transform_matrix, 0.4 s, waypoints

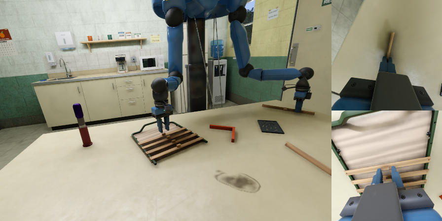R 428 -396 56, 0 1 -100, -33 94 1, 28. L 396 467 20, 1 0 -100, 50 -87 0, 3. Base. Camera 1150 -503 412, -93 16 -33, 20 98 -8
right matrix: -0.945 -0.328 -0.001 0.428 -0.328 0.944 0.007 -0.396 -0.001 0.007 -1.000 0.056; gripper: 0.028
left matrix: 0.868 0.497 0.008 0.396 0.497 -0.868 0.005 0.467 0.009 0.000 -1.000 0.020; gripper: 0.003
base: 0.000 0.000 0.000

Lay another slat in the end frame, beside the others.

right matrix: -0.786 -0.617 0.041 0.439 -0.608 0.783 0.130 -0.288 -0.113 0.077 -0.991 0.087; gripper: 0.032
left matrix: 0.899 0.421 0.123 0.431 0.438 -0.864 -0.248 0.377 0.002 0.277 -0.961 0.058; gripper: 0.000
